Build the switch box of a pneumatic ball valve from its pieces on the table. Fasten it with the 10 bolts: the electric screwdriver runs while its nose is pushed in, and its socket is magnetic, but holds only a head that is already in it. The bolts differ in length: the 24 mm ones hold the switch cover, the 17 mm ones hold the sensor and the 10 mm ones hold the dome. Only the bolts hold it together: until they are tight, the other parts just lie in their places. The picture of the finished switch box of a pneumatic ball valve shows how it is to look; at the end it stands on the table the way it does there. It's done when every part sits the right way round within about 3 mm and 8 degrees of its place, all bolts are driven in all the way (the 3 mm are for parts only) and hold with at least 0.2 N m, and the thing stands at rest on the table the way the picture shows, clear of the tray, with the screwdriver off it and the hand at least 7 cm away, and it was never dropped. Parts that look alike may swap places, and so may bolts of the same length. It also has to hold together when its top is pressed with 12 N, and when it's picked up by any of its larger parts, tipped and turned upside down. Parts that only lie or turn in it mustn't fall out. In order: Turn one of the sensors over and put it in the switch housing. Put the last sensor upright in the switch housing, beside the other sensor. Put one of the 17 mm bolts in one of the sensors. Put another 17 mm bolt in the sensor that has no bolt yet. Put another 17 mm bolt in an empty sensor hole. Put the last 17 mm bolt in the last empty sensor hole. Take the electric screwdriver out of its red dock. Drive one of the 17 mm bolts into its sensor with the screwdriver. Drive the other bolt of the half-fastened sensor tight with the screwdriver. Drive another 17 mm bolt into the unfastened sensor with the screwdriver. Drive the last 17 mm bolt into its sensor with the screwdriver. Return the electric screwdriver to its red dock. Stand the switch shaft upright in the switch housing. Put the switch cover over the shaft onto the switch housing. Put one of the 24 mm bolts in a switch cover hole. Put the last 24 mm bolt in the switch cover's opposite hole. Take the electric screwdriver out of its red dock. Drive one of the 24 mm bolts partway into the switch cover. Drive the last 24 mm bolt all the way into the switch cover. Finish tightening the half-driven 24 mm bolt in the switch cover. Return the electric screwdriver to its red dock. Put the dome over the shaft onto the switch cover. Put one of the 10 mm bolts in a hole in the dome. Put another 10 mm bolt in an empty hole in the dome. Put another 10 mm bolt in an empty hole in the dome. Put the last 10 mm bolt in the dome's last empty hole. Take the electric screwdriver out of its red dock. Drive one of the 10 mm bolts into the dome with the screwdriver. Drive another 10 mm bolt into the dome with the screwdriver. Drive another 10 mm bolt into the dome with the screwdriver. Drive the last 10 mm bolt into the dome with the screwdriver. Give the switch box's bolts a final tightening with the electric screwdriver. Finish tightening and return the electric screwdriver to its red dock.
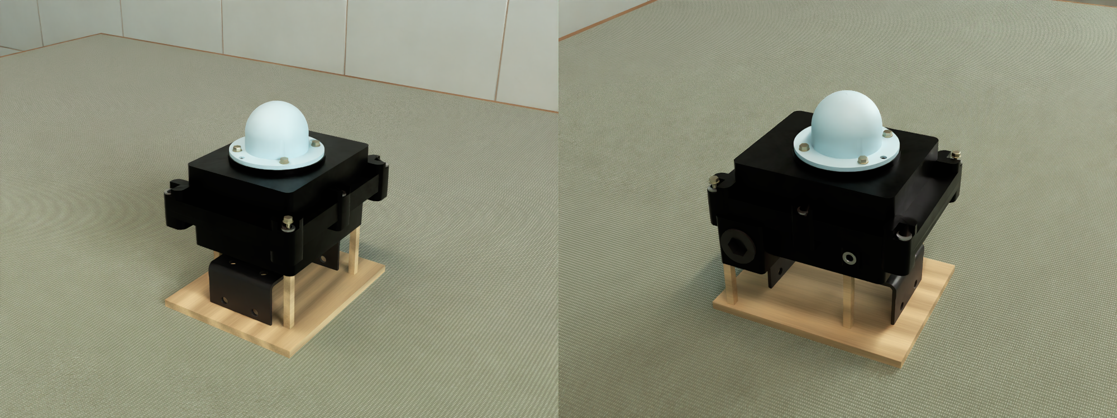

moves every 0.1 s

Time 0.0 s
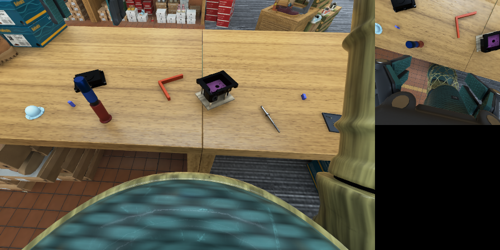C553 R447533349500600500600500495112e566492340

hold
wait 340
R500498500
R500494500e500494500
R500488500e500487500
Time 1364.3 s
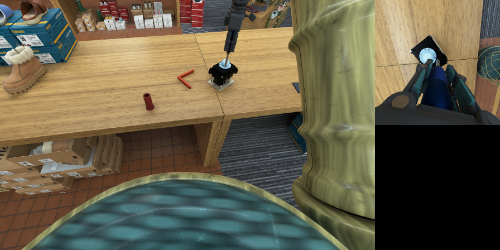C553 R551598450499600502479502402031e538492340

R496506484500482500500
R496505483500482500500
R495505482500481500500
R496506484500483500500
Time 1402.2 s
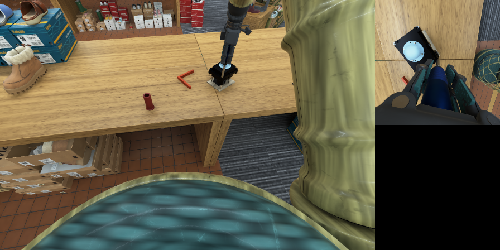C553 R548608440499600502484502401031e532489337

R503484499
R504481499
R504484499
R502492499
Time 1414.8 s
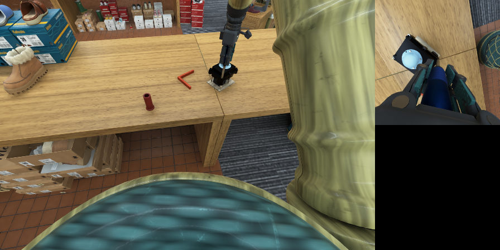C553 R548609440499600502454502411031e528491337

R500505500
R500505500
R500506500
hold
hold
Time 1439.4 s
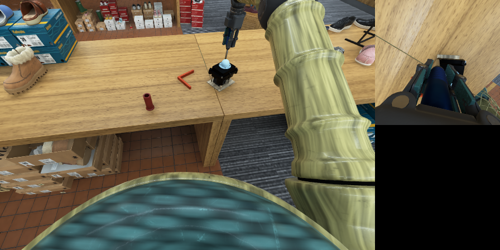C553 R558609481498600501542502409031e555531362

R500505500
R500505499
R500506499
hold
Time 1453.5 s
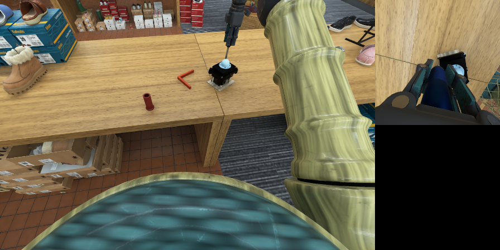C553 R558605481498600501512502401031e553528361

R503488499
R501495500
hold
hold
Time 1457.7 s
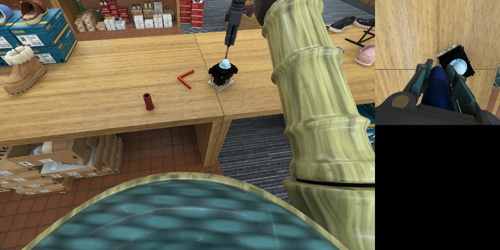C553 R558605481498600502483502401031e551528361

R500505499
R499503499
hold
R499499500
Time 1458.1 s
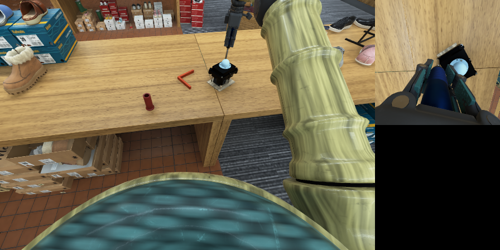C553 R558607481498600502480501402031e551528361

hold
hold
hold
R500499499
R500500500
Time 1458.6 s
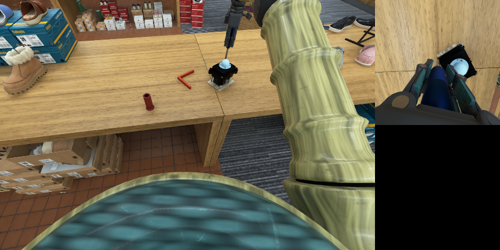C553 R558607481498600502481501402031e551528361

R499501500
hold
R500500499
R500500499
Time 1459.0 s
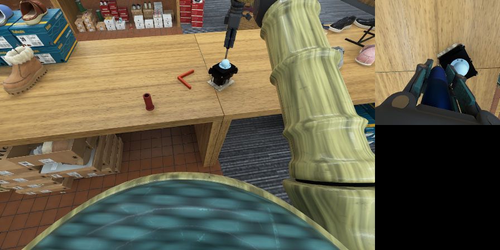C553 R558608481499600502481502402031e551529361

R500501500
hold
hold
hold
hold
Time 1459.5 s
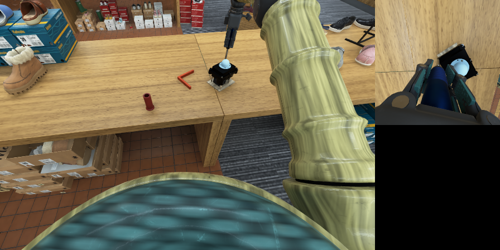C553 R558608481498600502481502402031e551529362

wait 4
R500503499
R500505499
R499505500
hold
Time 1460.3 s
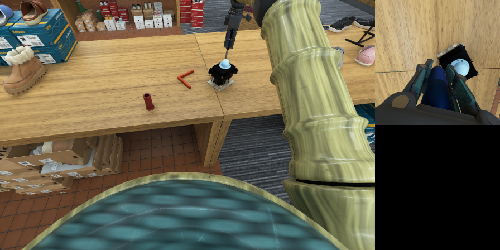C553 R558609481499600502481502402031e551529362

R500505500
R500505499
R500505499
R499505500
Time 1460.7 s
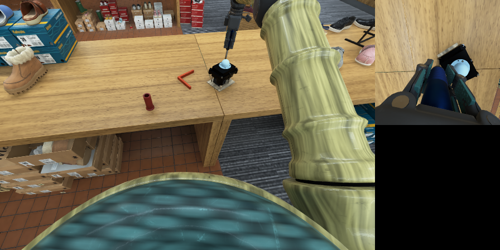C553 R558609481498600503481502402031e551529362

R499506500
R500506500
hold
R500507500
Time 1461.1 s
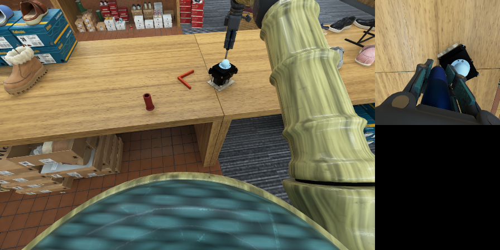C553 R558610481498600502481502402031e551529362

hold
hold
hold
hold
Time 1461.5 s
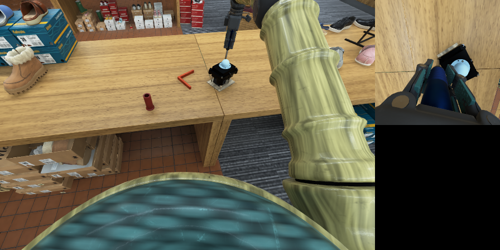C553 R558610481498600502481502402031e551530362

hold
hold
R500506500
R500501499
R500495499
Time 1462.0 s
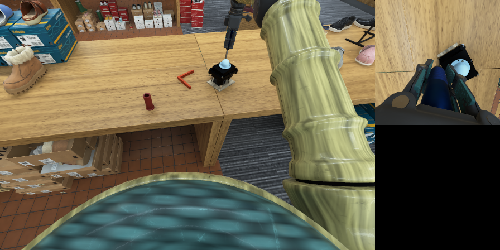C553 R558609481498600502481502402031e551529362

R500489499
R500486500
R502480499
R504482498
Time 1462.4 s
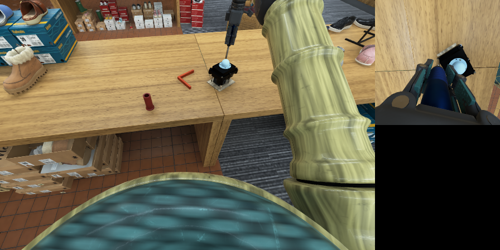C553 R558603481499600502481502402031e551527361

R503489499
hold
hold
hold
hold
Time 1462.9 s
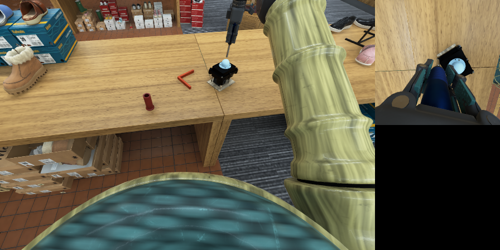C553 R559602481498600502481501402031e552526361

hold
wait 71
R502498499
R504498497500501500500 B501500503
R506498495 B503500507
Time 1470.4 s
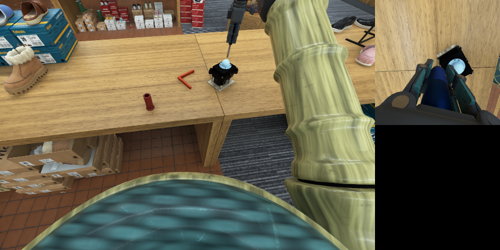C553 R560602480498600502480501402031e552526360

R507499493 B505500511
R509499491500501500500 B506500514
R513499488500502500500 B507500518
R518497486500502499500e501482492 B508500520
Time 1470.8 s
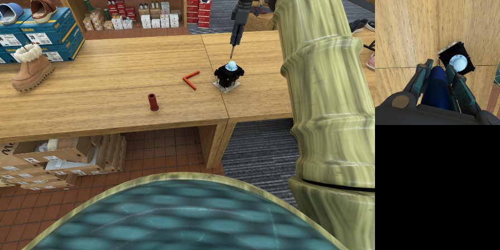C553 R564602476498600502478502402031e553519358

R523498484500503499500 B509500522
R528498482500503500500 B510500523
R532499479500504500500 B511500524
R534498478499504500500 B511500525
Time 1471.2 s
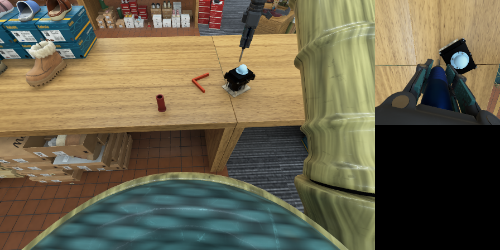C553 R578602467499600503473502404031e557510352

R533498478499504500500 B510500524
R532498478500504500500 B509500523
R533497478500504500500 B509500521
R532498479500504500500 B508500519
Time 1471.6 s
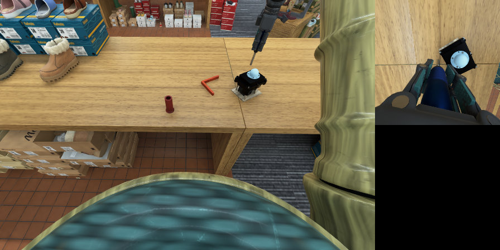C553 R592601458498600503467502406031e564503348

R530499481499504500500 B507500516
R527499482499503499500 B506500513
R523497485500503499500 B505500509
R519497488 B503500505
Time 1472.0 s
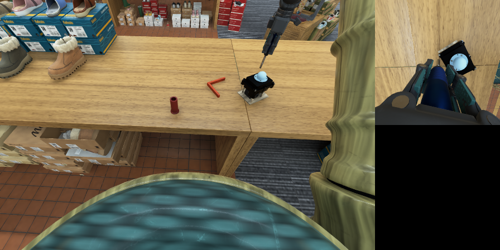C553 R604602451499600502463502407031e568498345

R516498490500502500500
R514498492500502500500
R510498494
R506498497500501500500
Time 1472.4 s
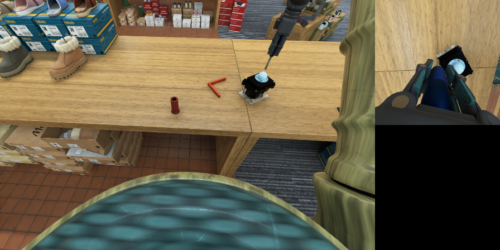C553 R609602449499600502461502408031e571496343

hold
hold
hold
R498498500
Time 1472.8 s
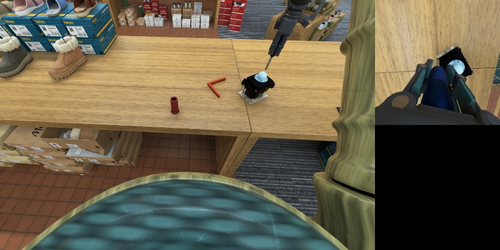C553 R609602448499600502460501408031e571497343

hold
R497498501
R500498499
hold
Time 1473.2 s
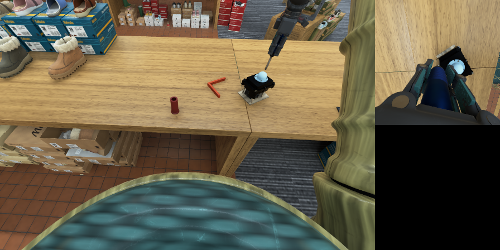C553 R609602448499600502460501408031e571496343

R500499499
R499499500
hold
hold
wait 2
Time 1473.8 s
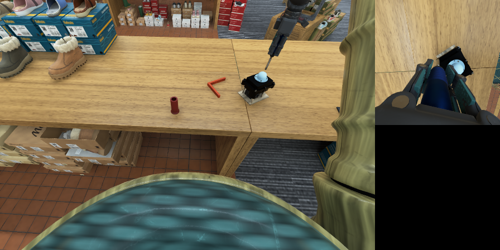C553 R609602448499600502460501408031e571497343

hold
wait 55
R500498501500495501500
R501499502499489502500
R502500503499485502500
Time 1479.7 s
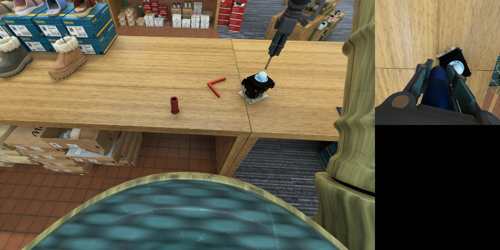C553 R609602449497600501470500405031e573497344

R503501503498483502500
R501501504498482502500
R501501504498482502500
R500501505498481503500
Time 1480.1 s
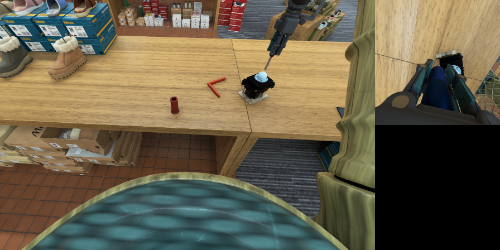C553 R610603451495600497494497400031e579502345

R500501505498482503500
R500502505498482502500
R499501505498482501500
R499500505498485501500
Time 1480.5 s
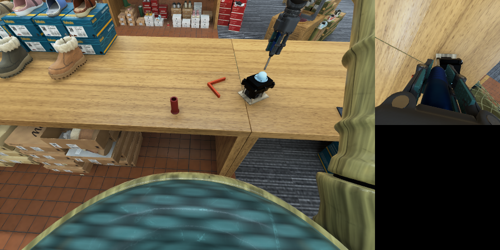C553 R610604454493599492524493403031e583507348

R499500503499489501500
R499499501499494501500
hold
hold
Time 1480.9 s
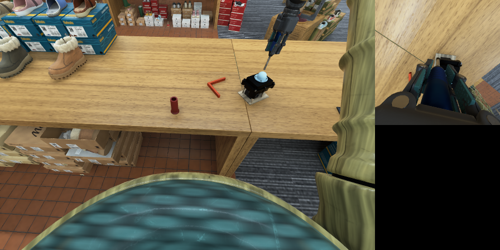C553 R610604454493599490532493405031e584510349

hold
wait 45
R499499499
R496501498
R494503497
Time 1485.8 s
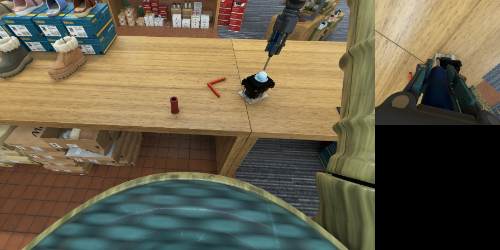C553 R609605454492599490531492405031e584510349

R495503498
R498502499
R499503499
R499503498
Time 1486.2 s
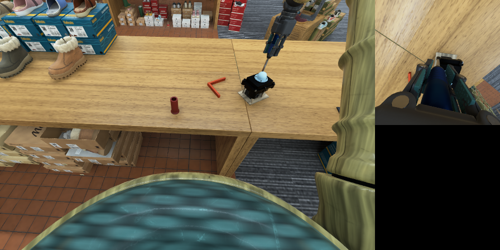C553 R608607453493599490531493405031e583510349

R499501499
R499499499
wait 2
R500498500
hold
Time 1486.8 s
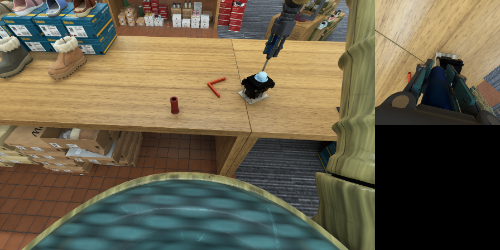C553 R608607453493599490531492405031e583510349

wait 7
R499499500
R499500500
R499501499
hold
R500500499
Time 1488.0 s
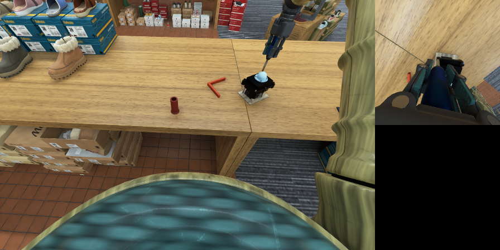C553 R608608453493599490531493405031e583510349

R500501500
R499501500
R499501499500500499500
hold
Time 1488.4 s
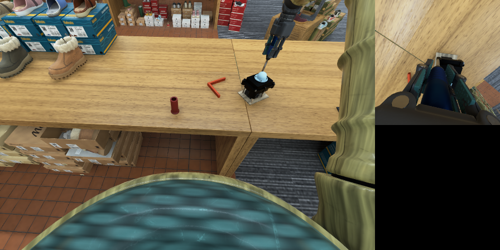C553 R608608453493599490531493405031e583510349

R500500499
hold
hold
hold
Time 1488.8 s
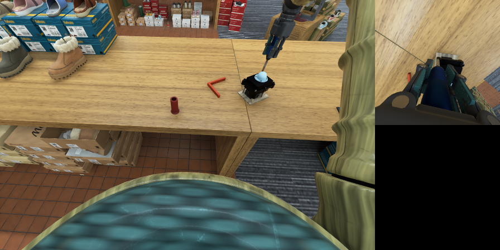C553 R608608453493599490531493405031e583510349

hold
hold
R500502500
R500504499
R499505499
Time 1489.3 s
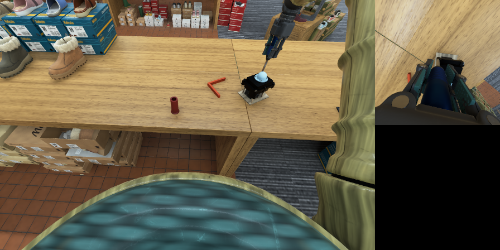C553 R608609453493599490531493405031e583510349

hold
R500504499
R500505500
R500505499
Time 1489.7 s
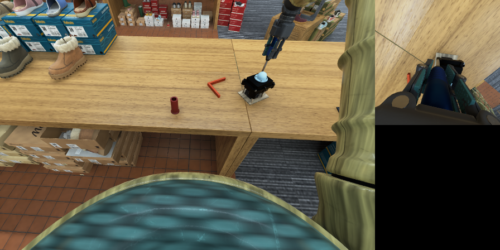C553 R608610453493599490532493406031e583510350

R500505499
R500505499
hold
R499506499
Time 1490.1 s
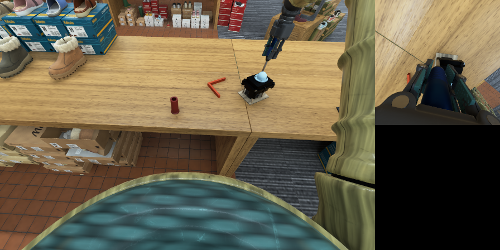C553 R608610453493599491531493405031e583510350

hold
hold
R500507500
hold
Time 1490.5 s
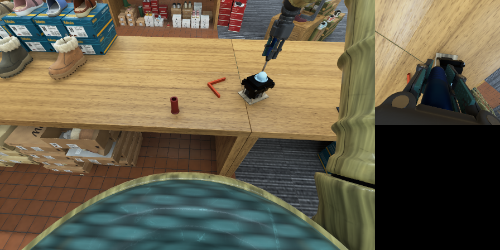C553 R608610453493599490531493405031e583510350

hold
hold
hold
hold
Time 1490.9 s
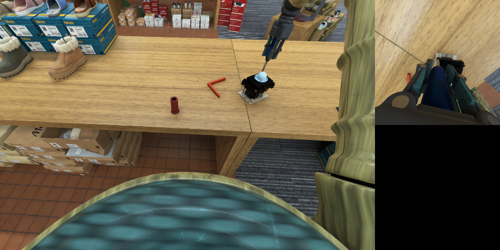C553 R608610453493599490531493405031e583511350

hold
Re489502504
R500503499
R499498500
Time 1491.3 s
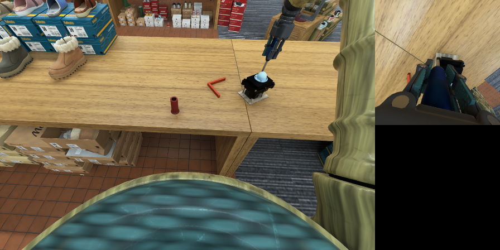C553 R608610453492599491531493405031e581510350

R500491499501500499500
R501487497503500498500
R501483495506500497500
R500482492509500495500
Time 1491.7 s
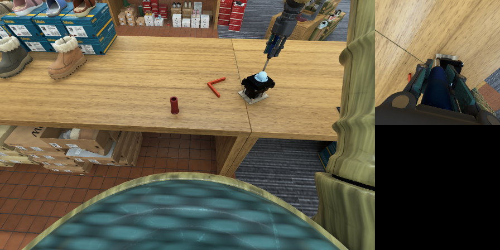C553 R608606452495600495531497405031e579504347

R499487493507501497500
hold
R500499500500500500500
R500500501
